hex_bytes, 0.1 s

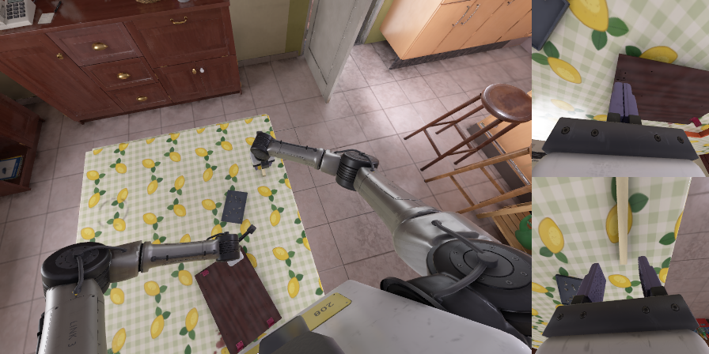R -17 784 370, -2 100 4, 95 1 30, 53. L -128 790 -1, -7 100 -5, 55 -1 -83, 0. Base. Camera 872, 0 93 36, 100 0 0

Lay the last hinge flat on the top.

83B81C8707FB7D68866C880080180080B7FA7FFFEE800800800
